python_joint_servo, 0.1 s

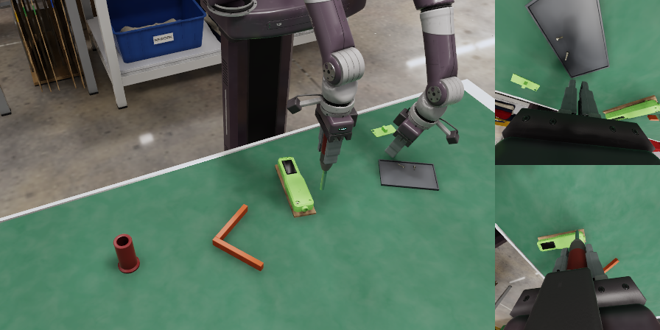R joints -3 32 45 61 -1 42 -72, 515 -164 945, -1 -1 -100, 97 -24 -1, 32. L joints -9 63 29 52 15 51 -158, 480 78 831, -28 -17 -95, 42 -91 4, 10. Torso joints 788. Base. Camera 1157 -686 1682, -64 32 -69, 44 90 1
right.servo_j([-0.060, 0.555, 0.791, 1.060, -0.021, 0.738, -1.263])
right.gripper.move(0.032)
left.servo_j([-0.151, 1.097, 0.510, 0.911, 0.268, 0.897, -2.764])
left.gripper.move(0.010)
torso.move(0.788)
base.move(0.000, 0.000, 0.000)

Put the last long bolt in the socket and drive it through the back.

right.servo_j([-0.060, 0.553, 0.791, 1.061, -0.021, 0.739, -1.263])
right.gripper.move(0.022)
left.servo_j([-0.136, 1.111, 0.504, 0.899, 0.163, 0.900, -2.838])
